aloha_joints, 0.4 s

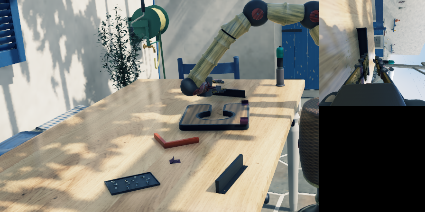R joints -16 30 43 68 -58 98 57, 574 -85 65, -24 -95 -21, -5 -20 98, 22. Torso joints 31. Base. Camera 6 2071 591, 37 -89 -26, -93 -36 -8
[-0.283, 0.526, 0.745, 1.187, -1.020, 1.719, 0.989, 0.17, 0.031, 0.000, 0.000, 0.000]

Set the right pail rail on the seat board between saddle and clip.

[-0.232, 0.478, 0.700, 1.184, -0.886, 1.654, 0.835, 0.20, 0.031, 0.000, 0.000, 0.000]
